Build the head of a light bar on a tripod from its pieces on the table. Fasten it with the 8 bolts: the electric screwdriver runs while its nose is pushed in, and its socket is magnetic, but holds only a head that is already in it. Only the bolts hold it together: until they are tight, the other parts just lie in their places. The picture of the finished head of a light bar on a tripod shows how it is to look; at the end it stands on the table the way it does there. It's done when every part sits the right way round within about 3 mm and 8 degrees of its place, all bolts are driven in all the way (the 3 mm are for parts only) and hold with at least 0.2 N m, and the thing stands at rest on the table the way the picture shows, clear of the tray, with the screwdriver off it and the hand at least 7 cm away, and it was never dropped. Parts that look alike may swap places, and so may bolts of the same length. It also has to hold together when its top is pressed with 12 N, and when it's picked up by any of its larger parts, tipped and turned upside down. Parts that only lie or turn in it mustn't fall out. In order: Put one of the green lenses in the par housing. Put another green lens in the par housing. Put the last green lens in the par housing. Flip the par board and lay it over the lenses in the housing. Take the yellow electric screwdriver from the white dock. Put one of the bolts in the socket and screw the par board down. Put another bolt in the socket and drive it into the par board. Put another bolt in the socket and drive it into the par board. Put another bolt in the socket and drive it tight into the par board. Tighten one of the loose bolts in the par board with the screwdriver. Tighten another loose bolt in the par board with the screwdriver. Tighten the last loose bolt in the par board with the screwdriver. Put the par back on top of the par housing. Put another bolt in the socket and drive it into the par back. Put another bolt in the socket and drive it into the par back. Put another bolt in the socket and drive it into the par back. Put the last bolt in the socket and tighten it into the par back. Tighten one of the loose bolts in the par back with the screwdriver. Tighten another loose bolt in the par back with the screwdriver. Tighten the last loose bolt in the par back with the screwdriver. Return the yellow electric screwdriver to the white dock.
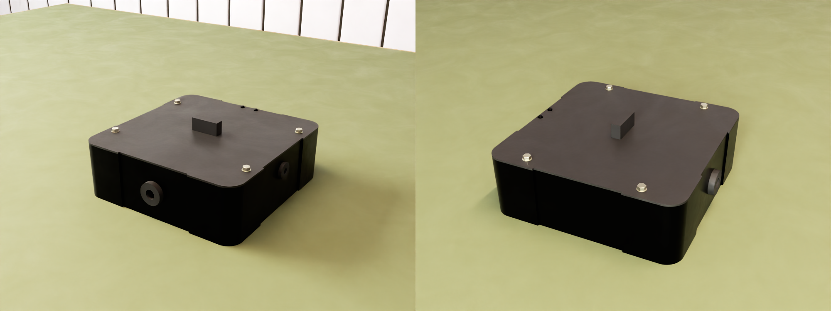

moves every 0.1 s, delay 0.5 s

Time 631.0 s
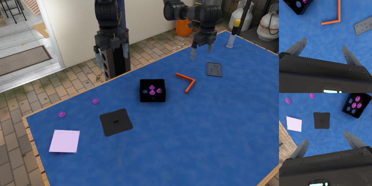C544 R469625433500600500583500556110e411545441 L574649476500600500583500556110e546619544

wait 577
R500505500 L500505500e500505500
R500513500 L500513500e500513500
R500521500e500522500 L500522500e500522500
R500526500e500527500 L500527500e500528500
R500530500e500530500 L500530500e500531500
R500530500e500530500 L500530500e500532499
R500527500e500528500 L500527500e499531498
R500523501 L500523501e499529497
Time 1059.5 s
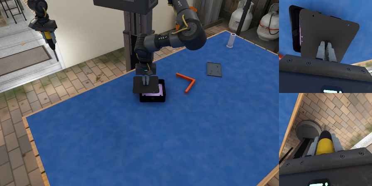C544 R366652520500600500401500511036e327559559 L508699478501600500400501501007e554605450

L501504501
L500504500
L500503500
L500502500501500500500
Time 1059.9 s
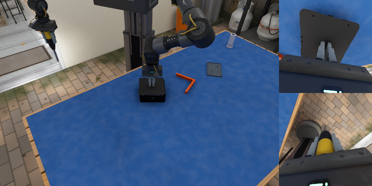C544 R366652520500600500401500511036e327559559 L513702478501600500400501501007e562605452

hold
hold
hold
L501501501
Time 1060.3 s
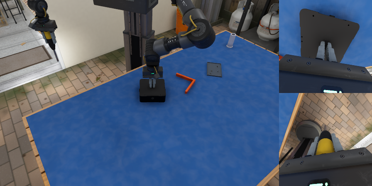C544 R366652520500600500401500511036e327559559 L513703478501600500400501502007e562606453

hold
L501501502
L500501502
L499502502
L498502501
hold
L498502500
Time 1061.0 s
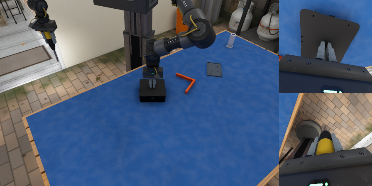C544 R366652520500600500401500511036e327559559 L513704478501600500400501502007e562606453

hold
L499501500
hold
hold
L499501501
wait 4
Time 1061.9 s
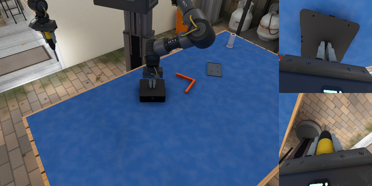C544 R366652520500600500401500511036e327559559 L513704478501600500400501502007e562606453

hold
hold
L499502501500500500514
L499502501500500500510
hold
L500500500
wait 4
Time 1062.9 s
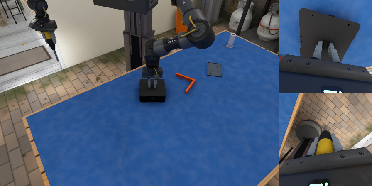C544 R366652520500600500401500511036e327559559 L513704478501600500400501502017e561607453

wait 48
L500498500
L500496500
L501491500
L501485500
L501478500
L500473500
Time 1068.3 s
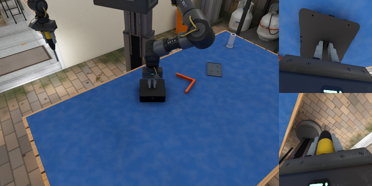C544 R366652520500600500401500511036e327559559 L513704478501600500400501502017e561606453

L500472500
L500475500
L500481500e496484493
L501488500
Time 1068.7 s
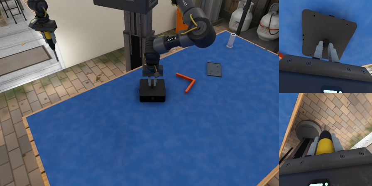C544 R366652520500600500401500511036e327559559 L513698478501600500400501502017e562603452

L500494500e497491496
L501498500
hold
hold
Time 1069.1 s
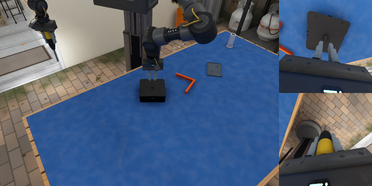C544 R366652520500600500401500511036e327559559 L513688478501600500400501502017e561596449

L500500500
hold
hold
B500500502
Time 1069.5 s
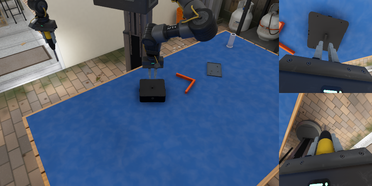C544 R366652520500600500401500511036e327559559 L513686478501600500400501502017e560594448

R502499498 L503500501500499500500 B499500508
R505499493500498500500 L508500502500498500500 B496500519
R509498486500496500500 L514500505500496500500 B494500532
R514497482500495500500 L519500507500495501500 B493500543
R516497480500495500500 L521500508500495501500 B491500553
R516498482500495500500 L519500508500495500500 B489499562
R514499485500495500500 L515500510500496500500 B488499569
